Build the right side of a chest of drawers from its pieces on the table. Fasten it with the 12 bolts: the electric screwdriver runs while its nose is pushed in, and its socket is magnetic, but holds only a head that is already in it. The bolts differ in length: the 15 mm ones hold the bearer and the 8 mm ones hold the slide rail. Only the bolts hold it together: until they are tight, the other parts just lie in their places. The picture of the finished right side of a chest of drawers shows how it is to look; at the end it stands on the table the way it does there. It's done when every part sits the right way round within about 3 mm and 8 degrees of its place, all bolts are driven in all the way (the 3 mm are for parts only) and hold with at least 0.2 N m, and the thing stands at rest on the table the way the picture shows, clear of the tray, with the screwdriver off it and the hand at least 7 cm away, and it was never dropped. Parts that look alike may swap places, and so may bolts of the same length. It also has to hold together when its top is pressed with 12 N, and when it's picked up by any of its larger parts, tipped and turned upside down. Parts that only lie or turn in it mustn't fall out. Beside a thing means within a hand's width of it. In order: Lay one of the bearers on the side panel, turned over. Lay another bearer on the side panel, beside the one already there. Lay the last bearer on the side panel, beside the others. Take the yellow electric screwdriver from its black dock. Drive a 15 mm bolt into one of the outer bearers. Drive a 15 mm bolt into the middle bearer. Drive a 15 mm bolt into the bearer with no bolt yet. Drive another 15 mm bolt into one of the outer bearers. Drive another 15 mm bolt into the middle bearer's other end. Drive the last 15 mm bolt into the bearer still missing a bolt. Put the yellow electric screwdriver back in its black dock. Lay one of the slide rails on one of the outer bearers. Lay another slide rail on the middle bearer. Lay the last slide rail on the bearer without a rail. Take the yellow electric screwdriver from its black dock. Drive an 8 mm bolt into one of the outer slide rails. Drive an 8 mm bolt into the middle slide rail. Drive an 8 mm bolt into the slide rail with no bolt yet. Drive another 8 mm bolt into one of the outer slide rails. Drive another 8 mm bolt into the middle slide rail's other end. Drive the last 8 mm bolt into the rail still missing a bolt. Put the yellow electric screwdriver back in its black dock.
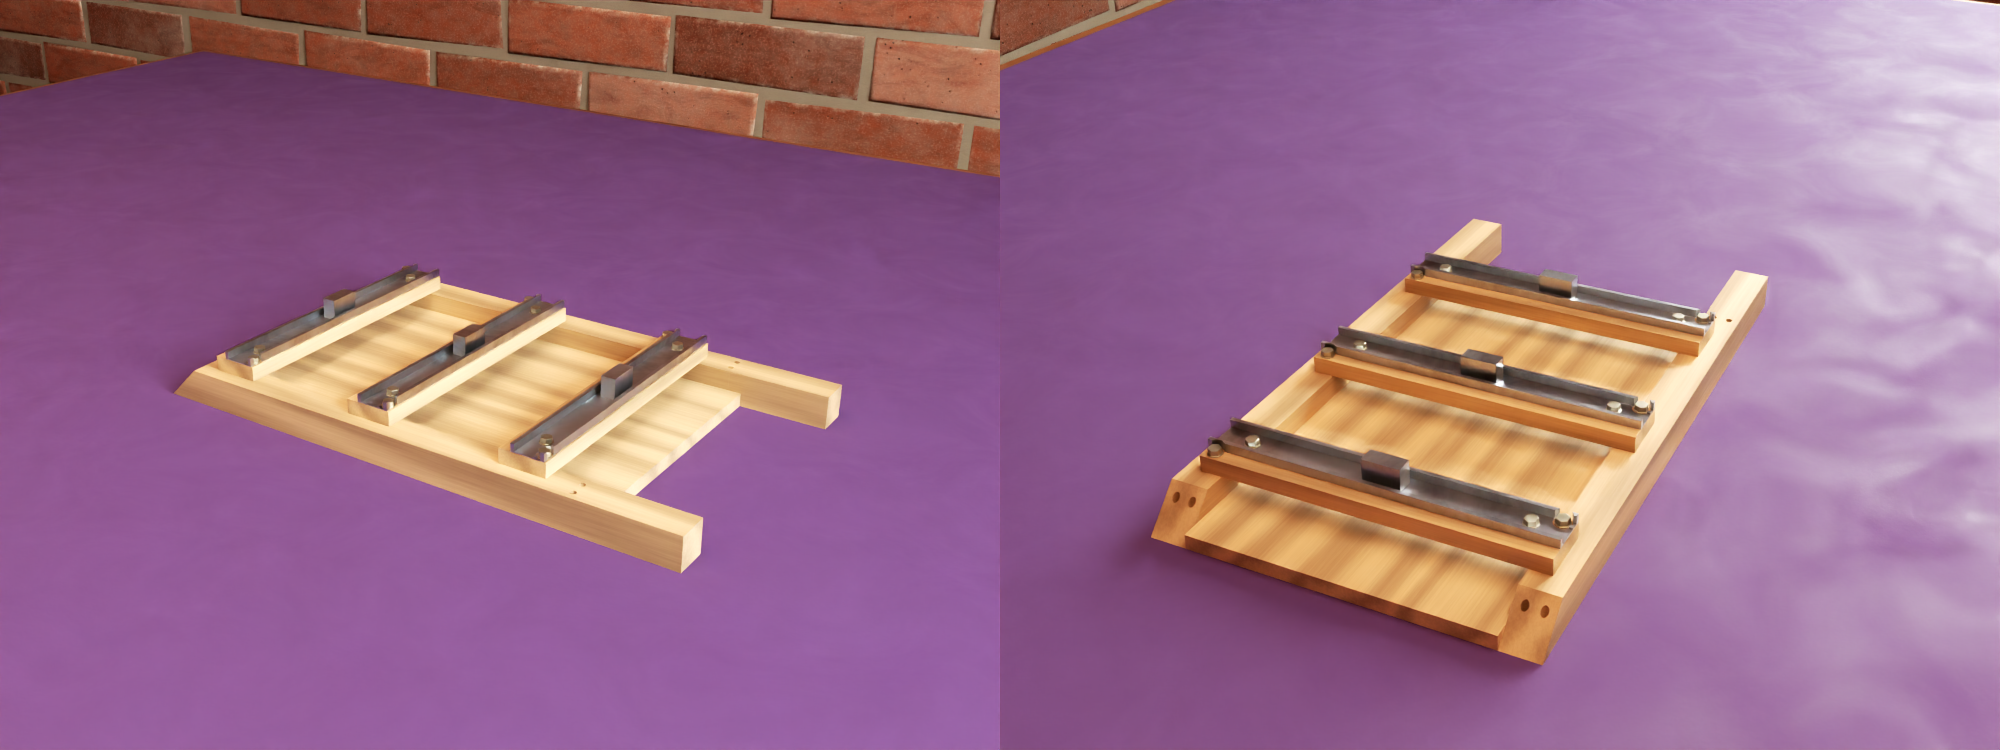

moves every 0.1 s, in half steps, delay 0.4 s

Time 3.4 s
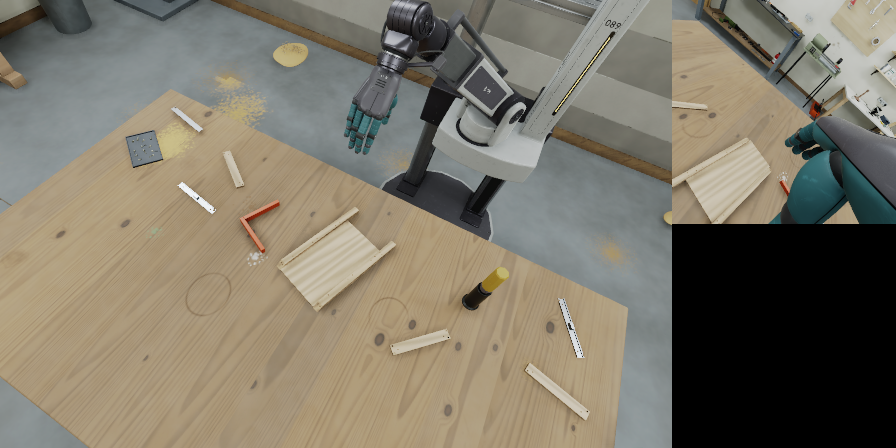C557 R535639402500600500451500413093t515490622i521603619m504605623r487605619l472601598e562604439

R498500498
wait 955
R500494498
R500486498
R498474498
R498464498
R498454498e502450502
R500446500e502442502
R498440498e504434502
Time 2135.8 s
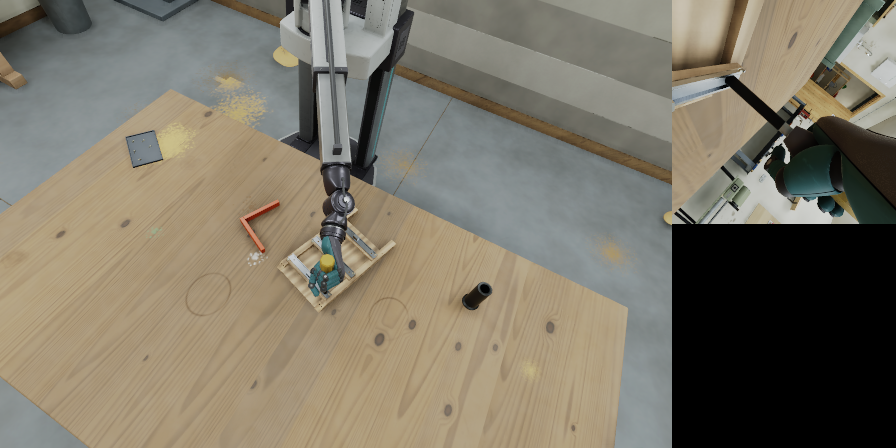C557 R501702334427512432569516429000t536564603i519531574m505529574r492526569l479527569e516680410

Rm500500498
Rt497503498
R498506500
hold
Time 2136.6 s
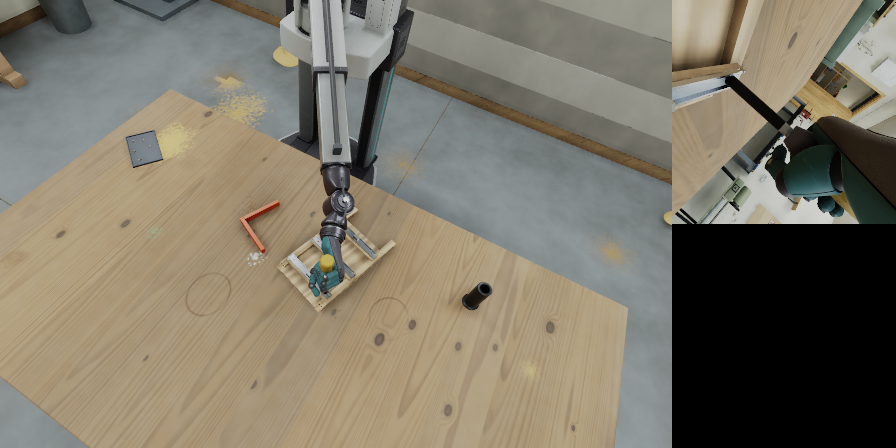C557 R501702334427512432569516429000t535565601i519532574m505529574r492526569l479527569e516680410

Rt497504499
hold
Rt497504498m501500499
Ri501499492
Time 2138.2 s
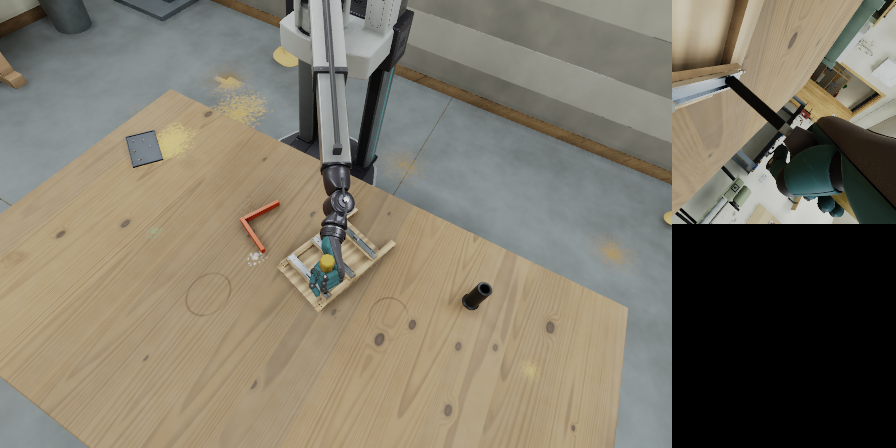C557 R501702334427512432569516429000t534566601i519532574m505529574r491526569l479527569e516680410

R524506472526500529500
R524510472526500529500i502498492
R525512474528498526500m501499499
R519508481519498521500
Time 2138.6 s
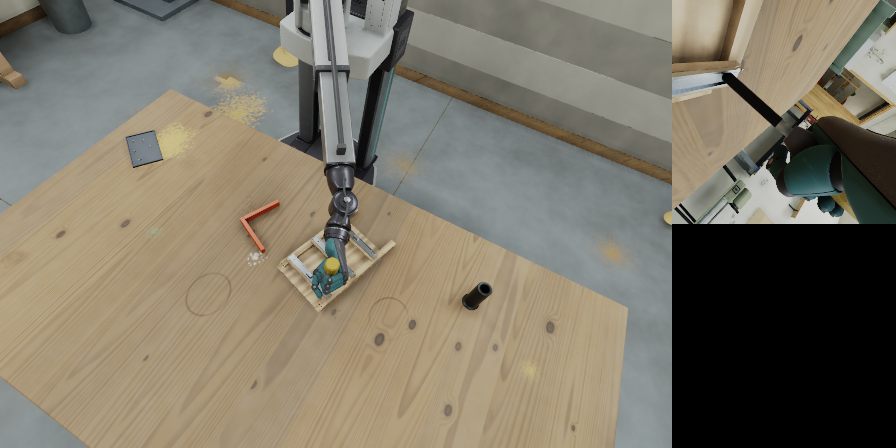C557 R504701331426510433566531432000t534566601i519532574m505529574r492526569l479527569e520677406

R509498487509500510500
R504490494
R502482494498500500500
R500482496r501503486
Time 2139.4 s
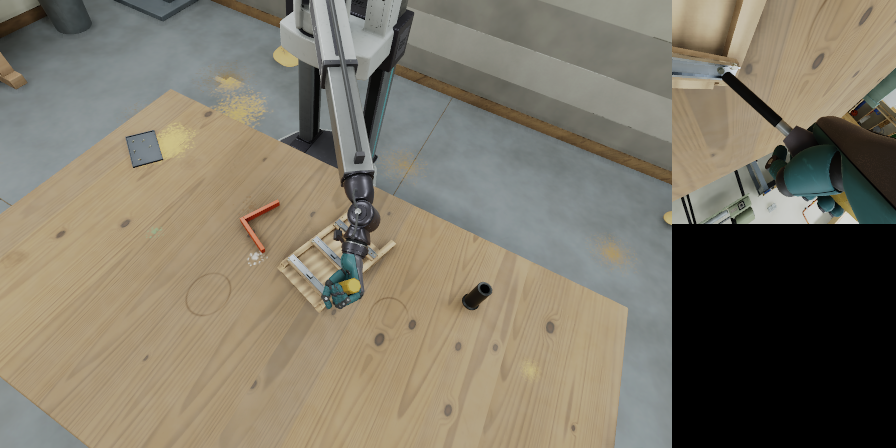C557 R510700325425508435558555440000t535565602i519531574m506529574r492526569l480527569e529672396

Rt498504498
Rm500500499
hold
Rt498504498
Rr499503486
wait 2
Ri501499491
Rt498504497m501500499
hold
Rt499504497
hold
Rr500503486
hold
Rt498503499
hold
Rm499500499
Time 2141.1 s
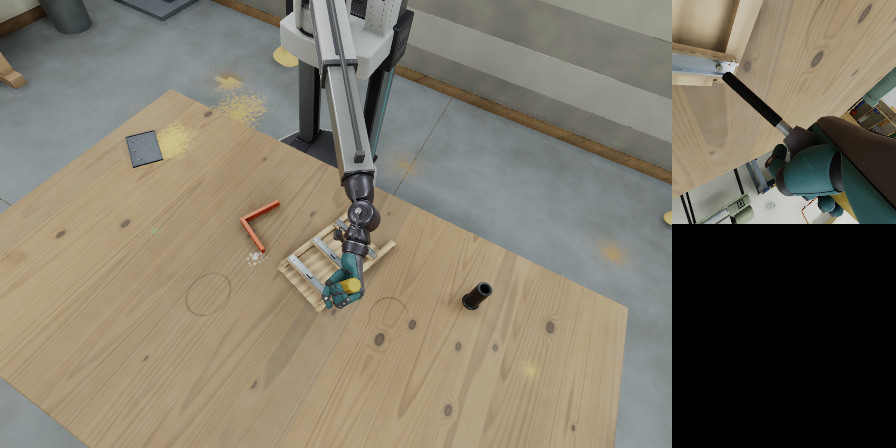C557 R510700325425508435558555440000t536566601i519531574m505529574r491526569l480527569e529672396

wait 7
Ri500498492m501500499r501503486
hold
hold
hold
Rr500503486
hold
hold
hold
Rt499503498i501498492
Rm499500499r499503486
hold
hold
hold
hold
hold
hold
Rm501500499l504499478
Rr500503486
hold
hold
hold
hold
Ri501499491
hold
Rl503499479
hold
hold
Rm499500499
Rr501503486
hold
hold
hold
Rr500503486
hold
Rm501500499
hold
hold
Rr499503486
Rt498503499
hold
hold
hold
hold
hold
Ri500498492
Rt498504498
Rm499500499r500503486
hold
hold
Rt498503497
Ri501498492
hold
Rm501500499
hold
hold
Rt498503499
hold
Rt499502500
Rr501503486
hold
hold
hold
Rr500503486
hold
hold
Rt498503498
Rm499499499
Rr499503486
hold
hold
Ri501499491m500500498
hold
Rm501500498
hold
hold
Rr500503486
Rm500501499
hold
hold
hold
Ri501499492
Rt499503499
Rm500500499
hold
hold
hold
hold
Rr501503486
Rt498504498m500499499
hold
hold
Rr500503486
hold
hold
hold
Rr499503486
hold
Rt498503497m500500499
hold
hold
hold
hold
Rt498502499m500501498
Rr500503486
Rt498502500
hold
hold
hold
hold
Ri500498492
Rm499500499
hold
hold
Rm500499499
hold
Rm501499499
Ri501498491
Rt499503499
hold
Rm500500499
Rr501503486
hold
Rt498504498
Ri501499492m500501499
Rt498504497r500503486
hold
hold
hold
hold
Rr499503486
hold
hold
Rt498503498m500499498
hold
hold
Rt499502499
hold
Rr500503486
Rm500500499
hold
hold
hold
Rt498502500
hold
hold
hold
hold
hold
Rt498503498
hold
hold
hold
hold
hold
Rm500501499
Rr501503486
hold
hold
Rm500500499r500503486
hold
hold
hold
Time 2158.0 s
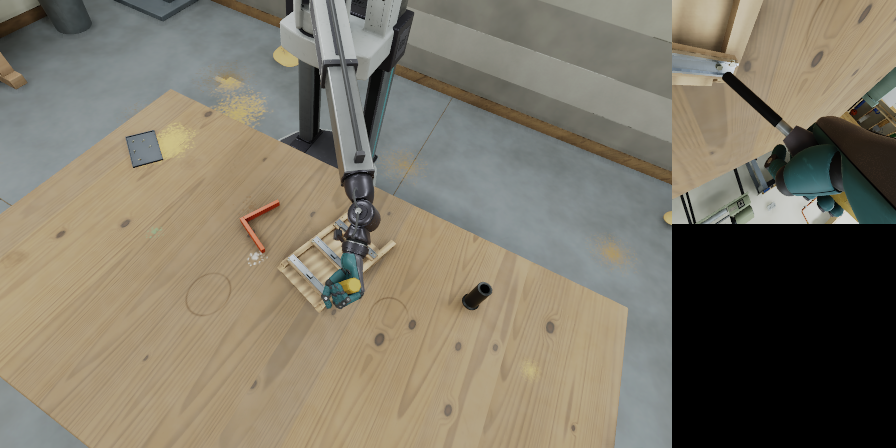C557 R510700325425508435558555440000t536565602i519531573m506529574r492526569l480527569e529672397

Rm500499499
hold
hold
Rr499503486
hold
hold
hold
hold
hold
Rr500503486
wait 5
Rm500500498
hold
hold
Rt499503499
hold
Ri501499491
hold
Rt498503498
hold
hold
hold
hold
Rr501503486
hold
hold
Rr500503486
hold
hold
hold
Rm501501499
hold
hold
Rm500500499r499503486
hold
Ri500498492
hold
hold
Rm499499499
hold
hold
Rr500503486
Rt498503498
hold
Ri501499492
hold
Rm501500499
hold
hold
hold
Rm500500498
hold
hold
Rt498502499
hold
Rr501503486
hold
hold
hold
R496488504502502496500r500503486
R490470507501506490500t499503499m499501499
R483462515501514482500
R471468526500524470500
R460480538500532460500m500500499
R453488547499540452500r499503486
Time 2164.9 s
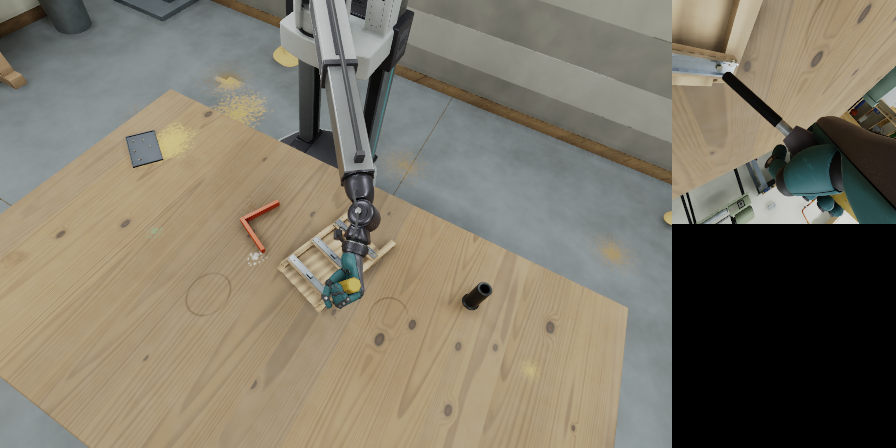C557 R510698325424509436558555439000t536565601i519531574m506529574r492526569l480527569e529669397

R447494553497544448500
R445500555497548446500
R439502554497548446500
R437500552495550448500m501499499
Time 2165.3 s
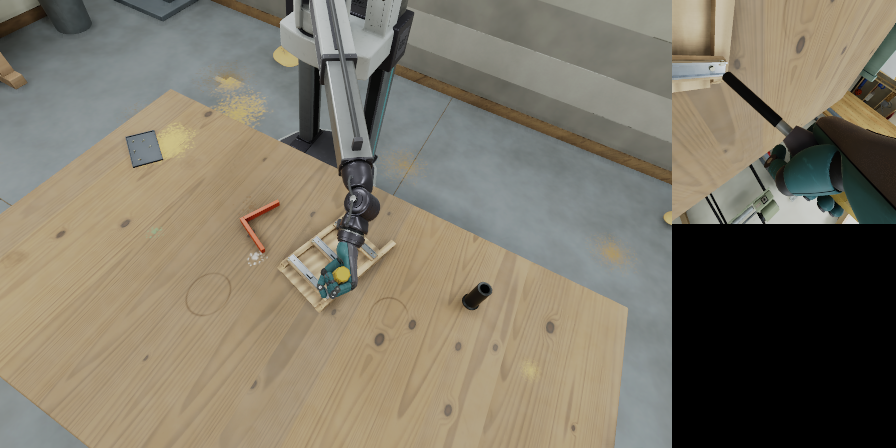C557 R503694332418527450557541428000t536565602i519531574m505529574r492526569l480527569e524660400

R433502552495550450500t498503498
R433502554493550448500
R433502556493552450500i502499492
R433502556493552450500
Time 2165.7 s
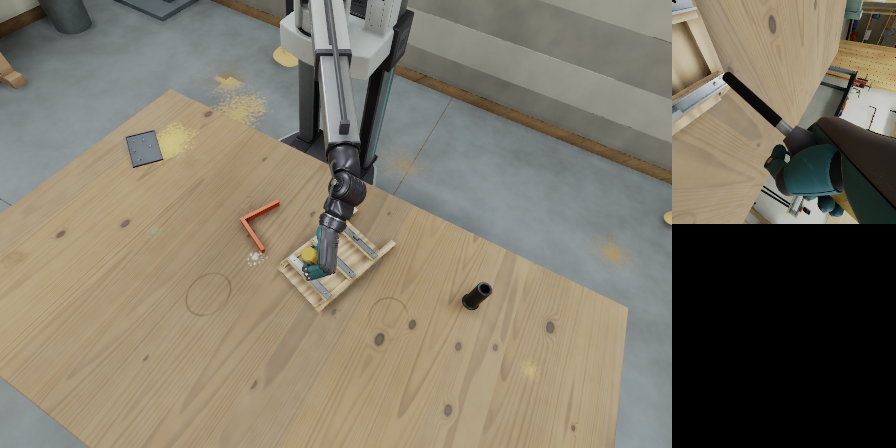C557 R492695344422558477541519411000t536565602i519531574m505529574r491526569l480527569e514654405

R433504556491552452500r500503486
R433506558491552454500m500500498
R435506558491552454500
R437504558491554454500i501499492l504499479
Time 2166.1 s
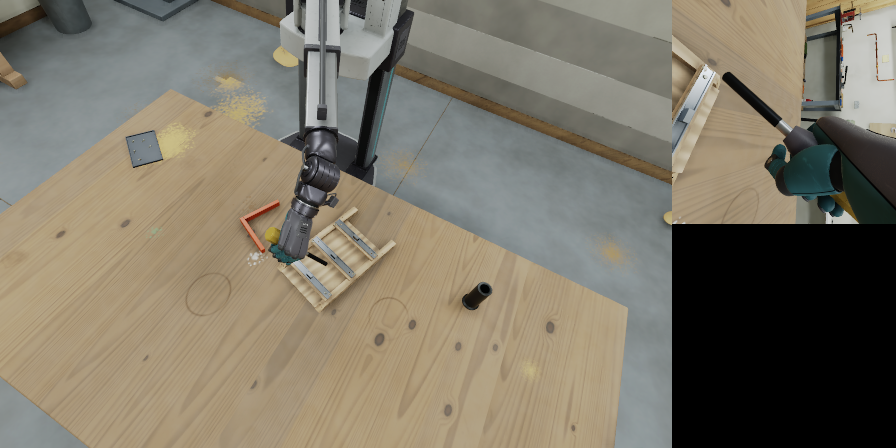C557 R479697357443582499509504401000t536565602i519531574m506529574r491526569l480527569e499649410

R437504558491554454500
R439504558491554456500
R437506560491554456500
R436506562491554456500
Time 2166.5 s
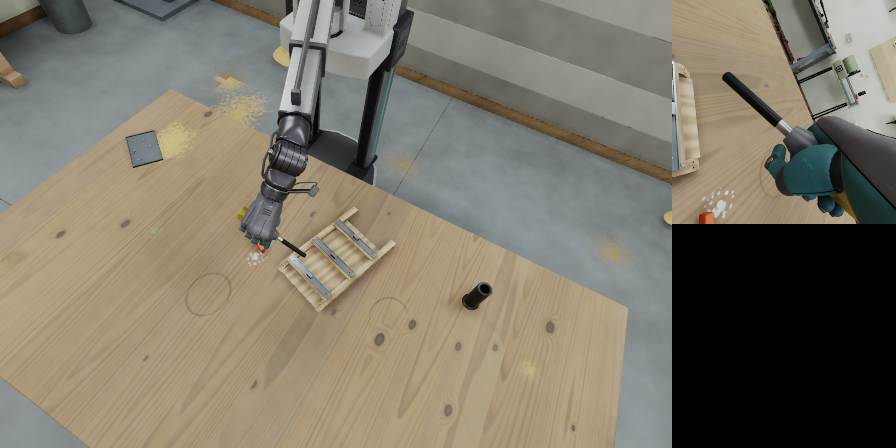C557 R466699369476597508472500404000t536565602i520531574m506529574r492526569l480527569e484647419

R434506562491554458500i500499491m499500499
R434508562491554458500
R436510564491554458500l503499479
R434512564491556458500
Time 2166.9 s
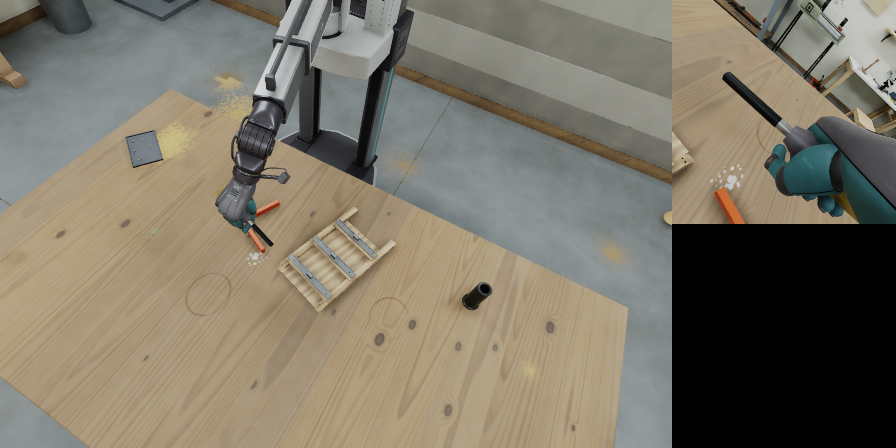C557 R455701381511599503438509422000t536565602i519532574m506529574r492526569l480527569e467647430

R434514566491556458500
R436514568490556459500r501503486
R438514568491554458500
R438516566491554458500m501500499
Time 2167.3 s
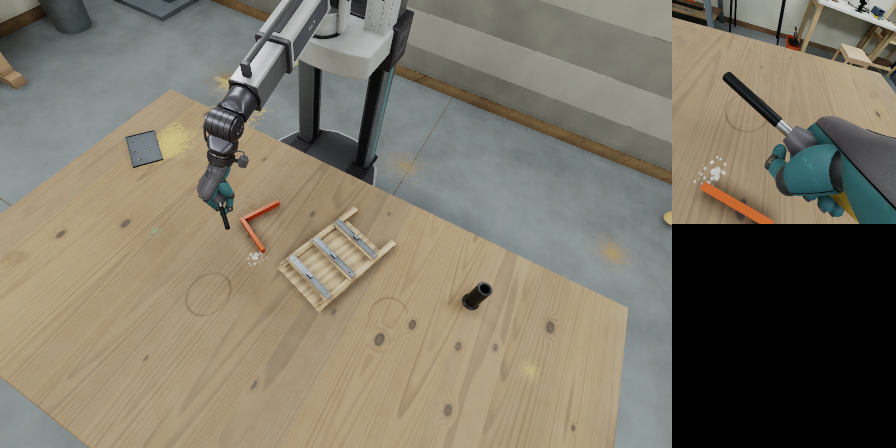C557 R443703394540591486418528451000t536565602i519532573m505529574r492526569l480527569e452648443

R440518564491554458500r500503486
R444518563491554458500
R446516563491554456500
R444512565491554456500i501498492
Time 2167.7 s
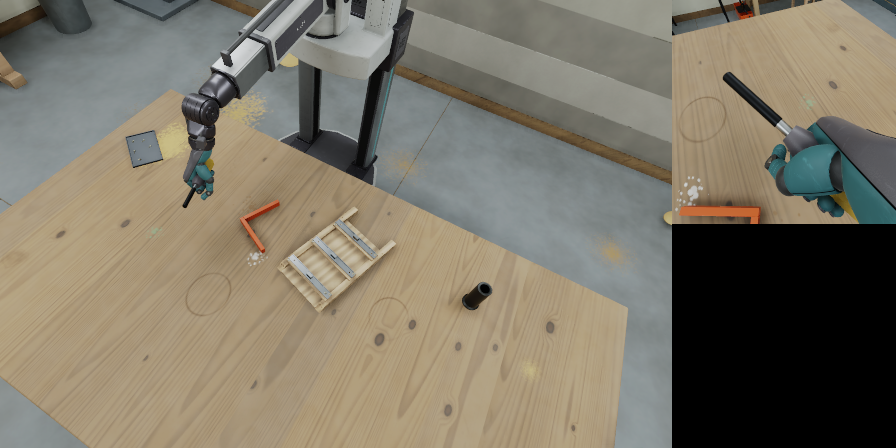C557 R430705407555573460417552482000t536565602i519532573m505529574r492526569l479527569e437653459

R444512565491552456500
R442516564491552454500
R442520562491552454500
R444522563489550455500
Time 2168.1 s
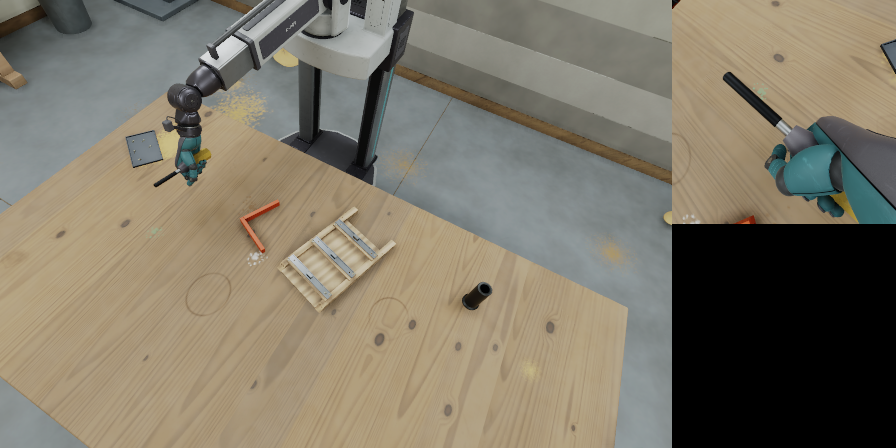C557 R418708419553551432436576508000t536565602i519532573m506529574r492526569l479527569e426658474

R459516549492538464500
R479506525
R494500504502504498500t498501500
Rr499503486
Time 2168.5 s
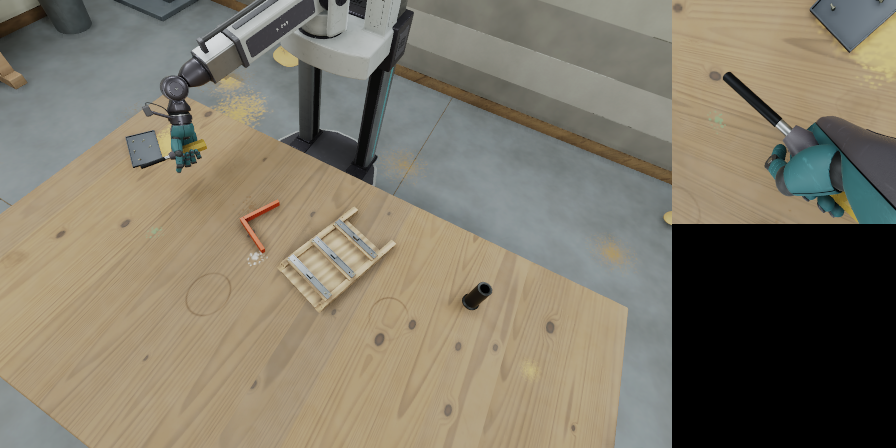C557 R406711432536530412470594520000t536565602i519531574m506529574r492526568l480527569e416665490

R500500498
Rt498501500
hold
Rt499501499
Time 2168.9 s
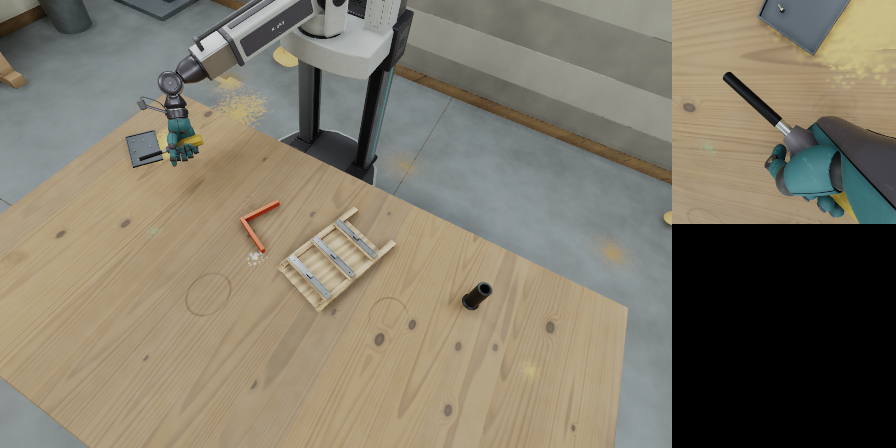C557 R401712437528523407484597520000t536565602i519531574m506529574r492526568l480527569e414667494

R498500502500502500500m499501499
R481506521497516486500r500503486
R463514544492532466500l504500480
R455522553490538463500i502499491
R459528547490534467500
R472534532495522476500m501500499
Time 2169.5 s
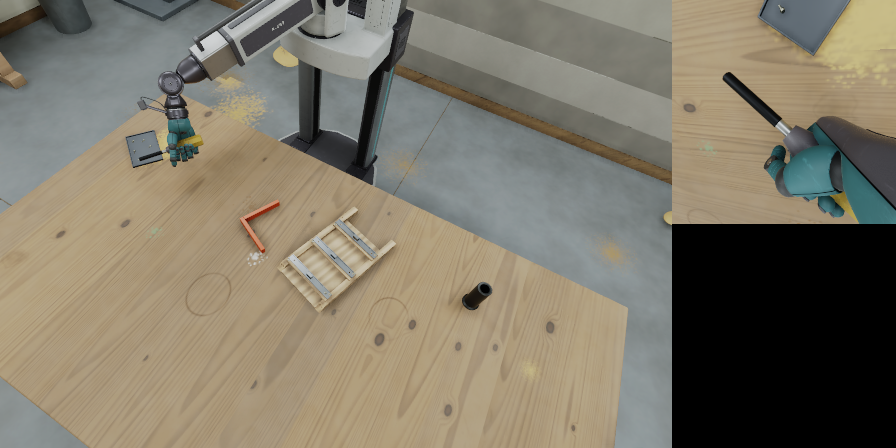C557 R401712437527523406485597519000t536564602i519531574m505529574r491526568l479527568e414668495

R483536519497512486500
R492526508500506494500i501499491m501499499
R498512502r500503486
hold
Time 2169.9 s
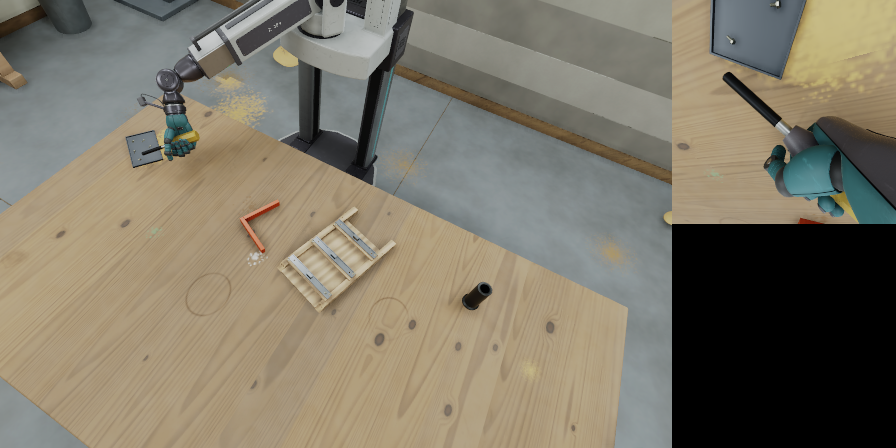C557 R392717447507511401514598512000t536564602i520531574m505529574r491526568l480527569e408676506

hold
hold
Ri500499491l503499481
hold
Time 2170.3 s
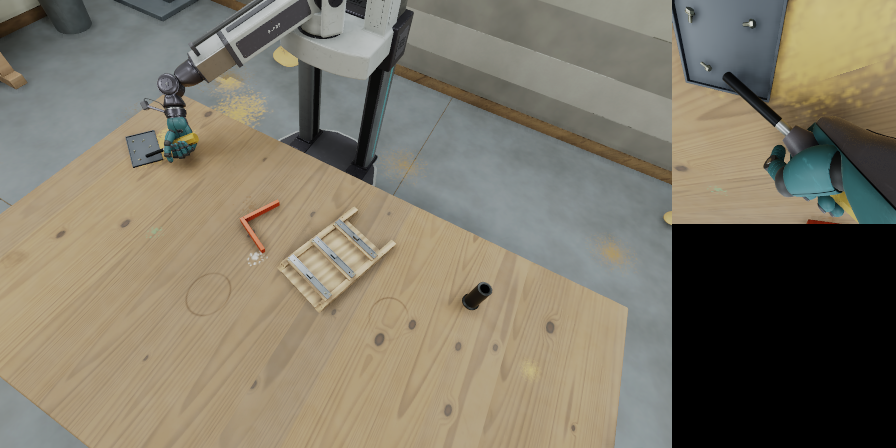C557 R390722449503509400519598510000t536564602i519531574m506529574r492526568l480527569e407680507

hold
Rm499500500
Rt498502500
hold
Rt497502499m500500499
Rr501504487
hold
hold
Rt498502499r500503487
hold
Rt497503499m501500499
Ri501499492
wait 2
Rr499503487
Ri502499491
hold
Rl504500481
Rt499501499
Rt500501500
Rm499500498
hold
Rl503500482
Rm500500499
hold
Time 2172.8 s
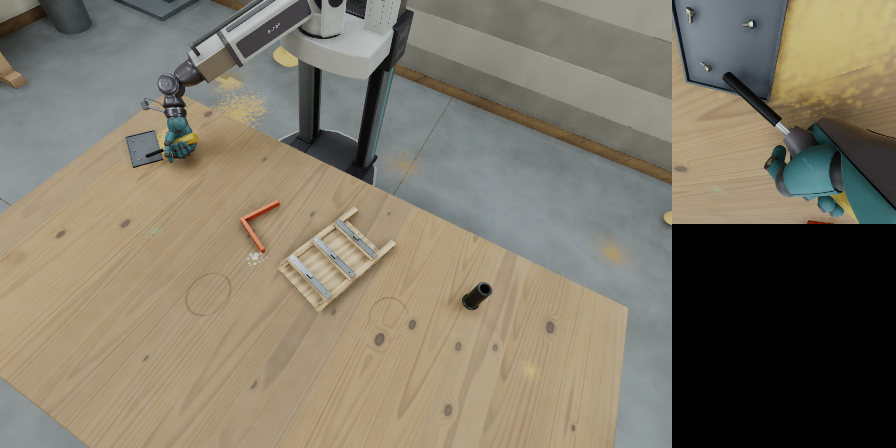C557 R390722449503510401519598510000t536564603i519532573m506529574r492526569l480527569e407680507

Rr500503486
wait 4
Ri501500491r501503487
Rm501500499
hold
hold
hold
Ri500499492r500503486
hold
Rm500499500
Rr499503487
Rt498502499
hold
Rt497502498m499500499
Rl502499482
Rt497502498
Rt497502499
Rl503500482
Rt498502499m500501499
Ri502498491l504500482
Rr500503486
Rm501500499
Rt499501500
R496500496
R494500494502502500500t499501500
R492502492t499501500
R491502490r501503486
R491502490502502502500
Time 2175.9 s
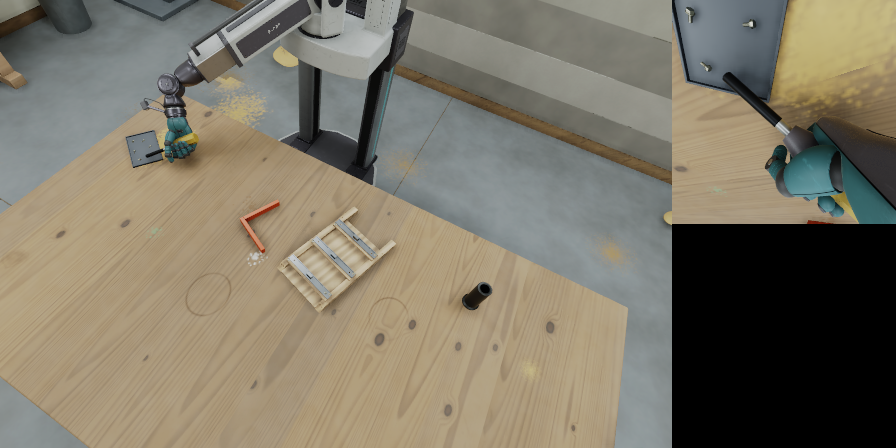C557 R390722449503510401519598510000t535565602i519531574m506529574r491526568l480527569e407680507

R494502492
R494502494502502500500
R494502494500502500500
R494504494r500503486
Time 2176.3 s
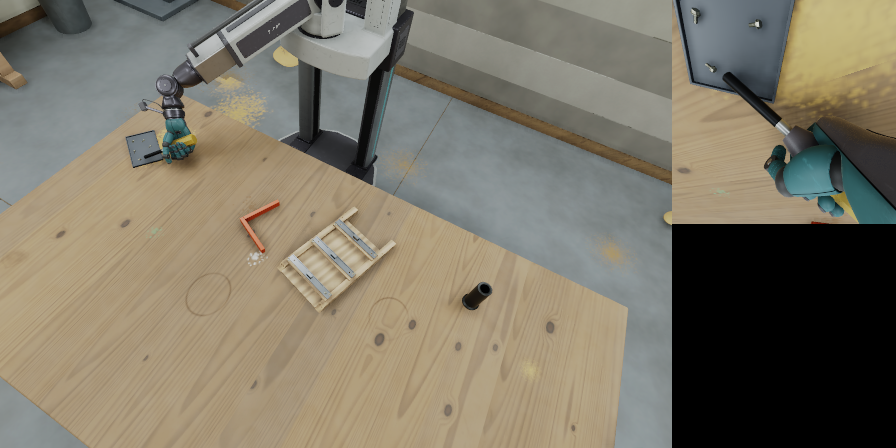C557 R388722447502510401519598510000t536564602i519531574m506529574r492526568l480527569e406680505

R496502496502502500500m499500499
Ri501499491
R498502500r499503486l503499482
R498506500
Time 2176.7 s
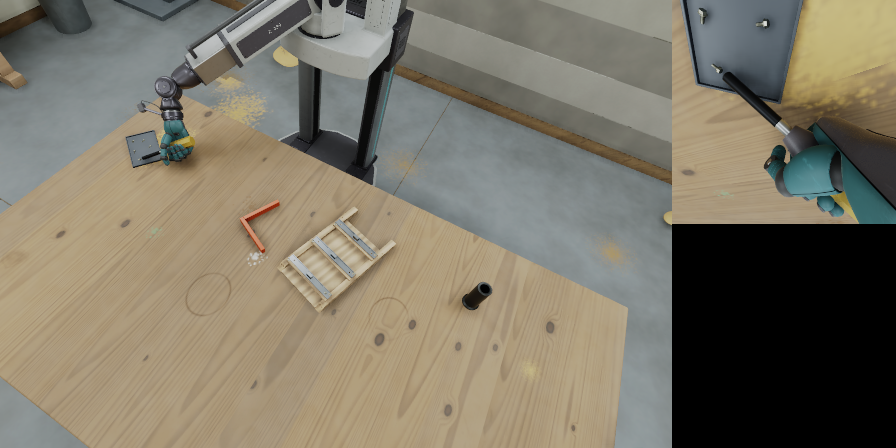C557 R387723446501510400518598510000t536564602i519531574m506529574r492526568l480527569e405681504

R498506500
R500500500
R500498500i500499491
Rt498502499m501499499
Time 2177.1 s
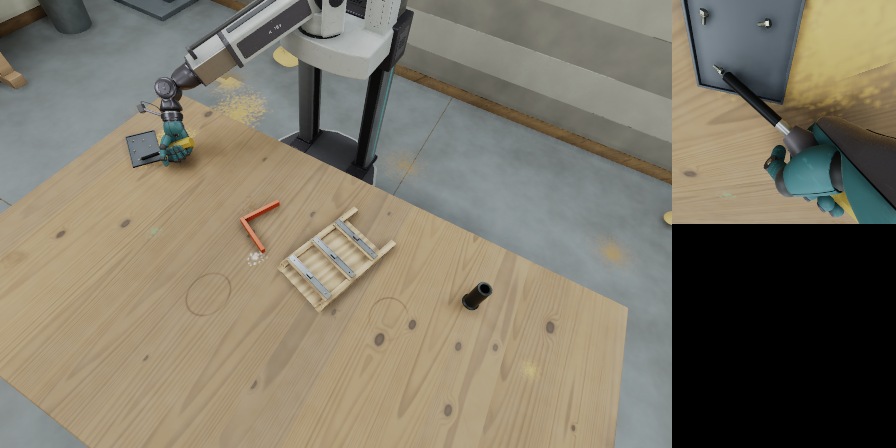C557 R387723446500510401518598510000t536564602i519531574m505529574r492526568l480527569e405681504

hold
hold
hold
Rt498502499m500500499
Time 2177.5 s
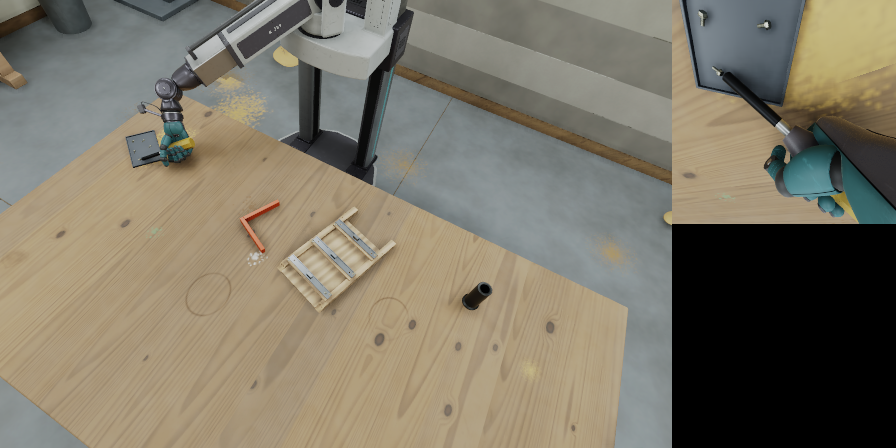C557 R387724446500510401518598510000t536564602i519531573m506528574r491526568l479527568e405681504

hold
Rt497503499r500503486
hold
Ri501499492
Rm500501499
hold
Rr501503486
Rt497503498
Ri502498491
hold
Rt498504498
hold
Rr500503486
hold
hold
Rm500500499l504500482
Rt498503499r499503486
Rt499501500
Rt499500500
Rm499499499
Rt499501499l503499482
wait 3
Rm501500500
Ri501499491
Rr500503486
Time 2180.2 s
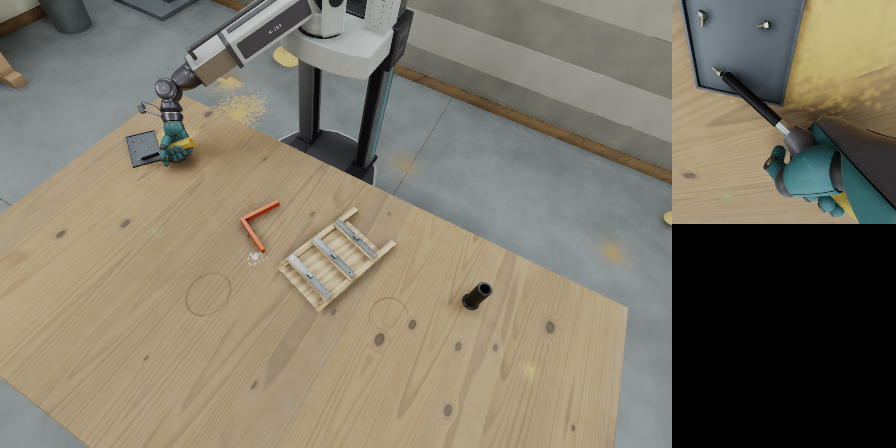C557 R387724446500510401518598510000t536564602i519531573m506529574r492526568l479527569e405681504

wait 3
Rm500501499
Rr501503486
hold
R496500498
R494500496
R494500496
R494502498i500499492
R492500498m500500499r500503487
R490500499
R490498499
R490498499t498502499r499503486
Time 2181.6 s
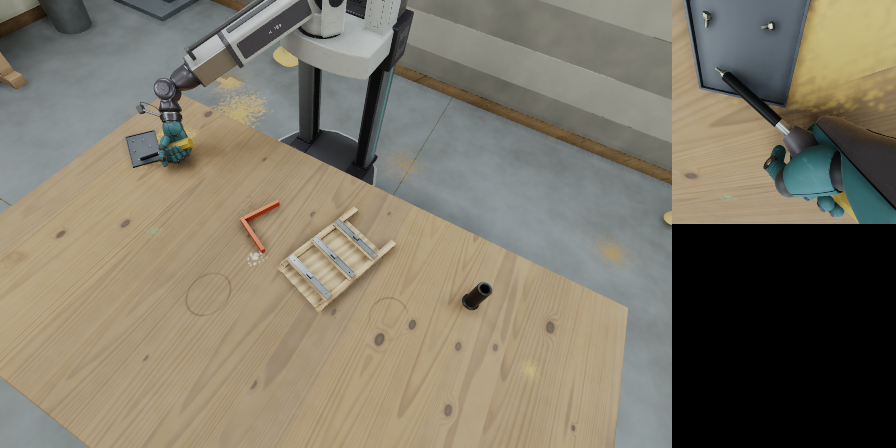C557 R386724446500510401518598510000t536564602i519531573m506529574r492526568l480527569e404681504

R492500498t497503499
R492500498t498502499
R490500499m500499499
R488500499
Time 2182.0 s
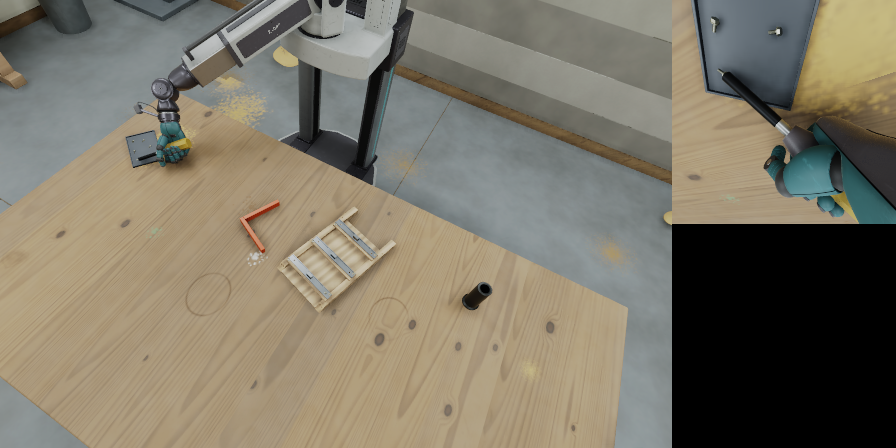C557 R384724445500510401518598510000t536564602i519531574m506529574r492526568l480527568e402681504

R490500499
R494500498t498502499
R496498498i501500492
R496498498t498503499
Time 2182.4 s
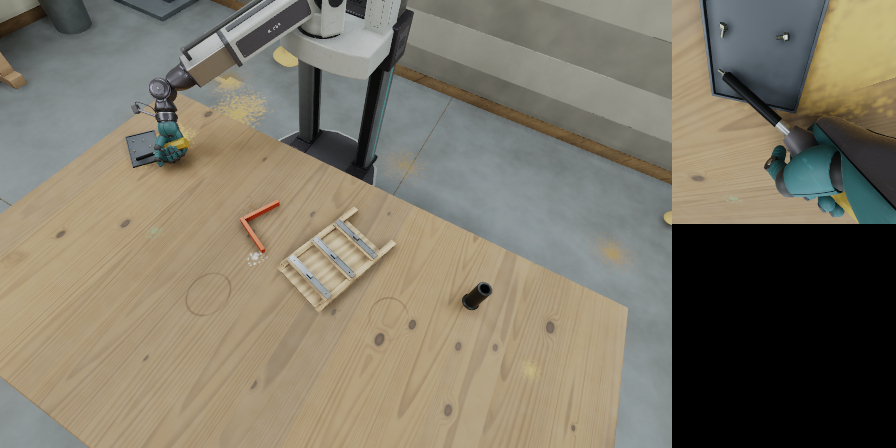C557 R382724445500510401518598510000t535564602i519531574m506529574r491526568l479527568e400681503

R496500498
R496502498
R496502498t497503499m500500499r500503487
R500500500
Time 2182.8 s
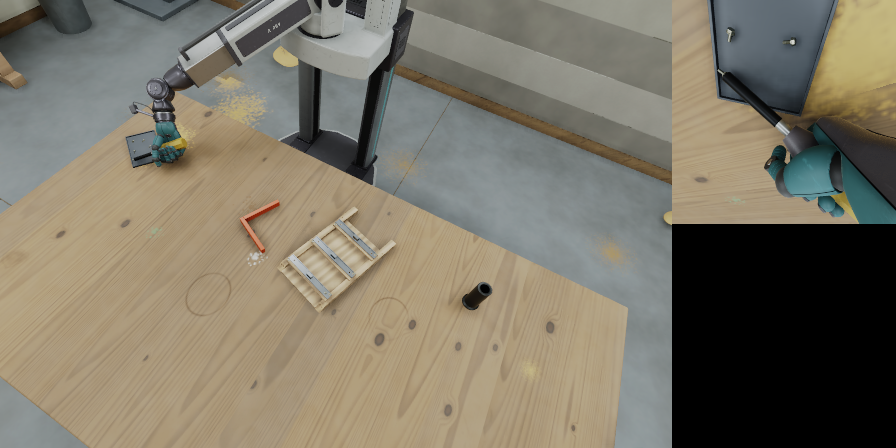C557 R381723445500510401518598510000t535564602i519532574m506528574r491526568l479527568e399681503

Ri502499492
hold
Rl504500482
Rm500501499r501503486
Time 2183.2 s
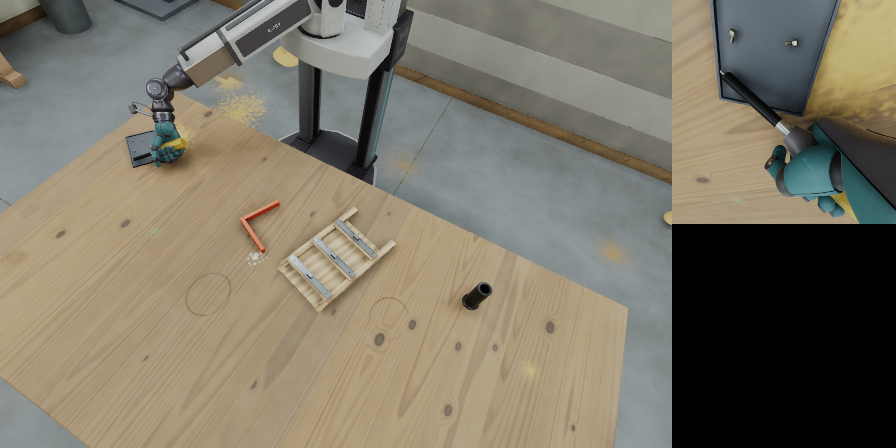C557 R380724445500511401518598510000t535565602i519532574m506528574r491526568l479527568e399681503

Rt497503498
hold
Rt497504498
hold
Rl503499482
R498500498i501498491r500503487
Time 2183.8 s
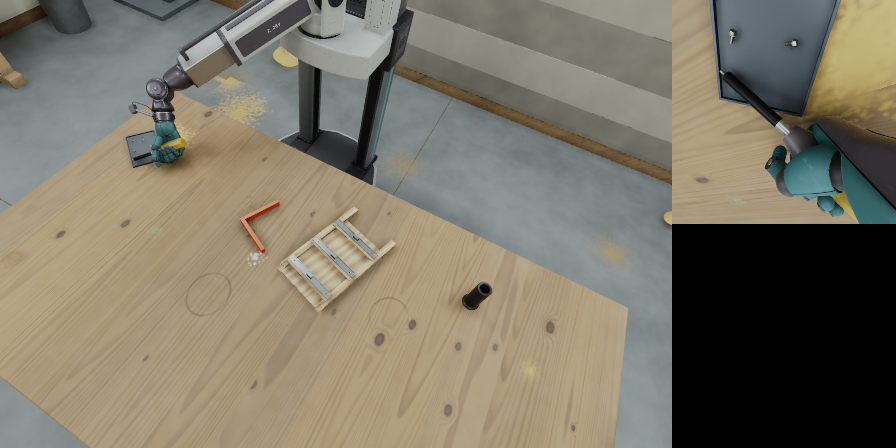C557 R380724445500510401518598510000t534565602i519532574m506529574r492526568l480527569e399681503

R496500498
R496500498m500499499
Rt498504497r499503486
hold
Ri502498491
hold
R496498498
Rt497503498
R498500498t498502499
R498500498t499500500
hold
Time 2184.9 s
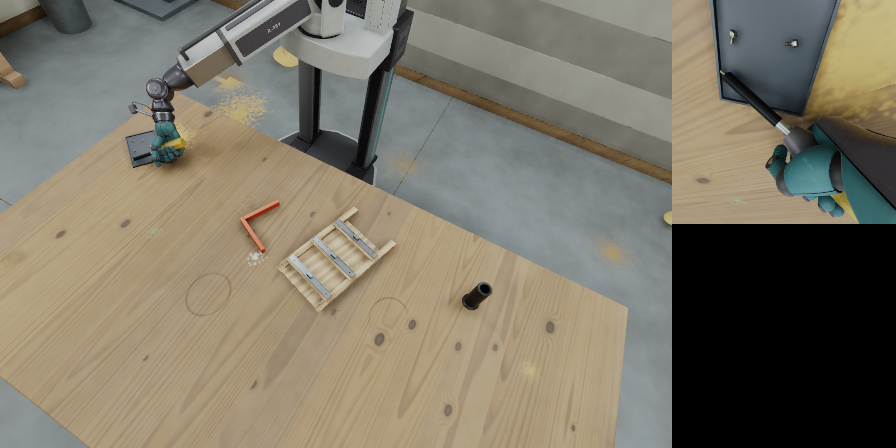C557 R380724445500511401518598510000t535566601i519532574m506529574r491526568l479527568e399681503

R498498498t499500500
R498498498500498500500t499501500m500500499
Rr500503486
hold
